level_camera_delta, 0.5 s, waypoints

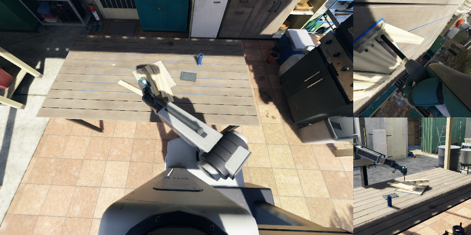R -214 733 596, 31 16 94, -93 25 27, 0, tips 36 65 102, 19 32 73, 6 28 74, -8 26 69, -21 27 68. Base. Camera 884, 0 93 36, 100 0 0

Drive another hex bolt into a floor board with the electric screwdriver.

R500501502503495498500t497503499i501498497m500500500r500503486l503501486 B500500500
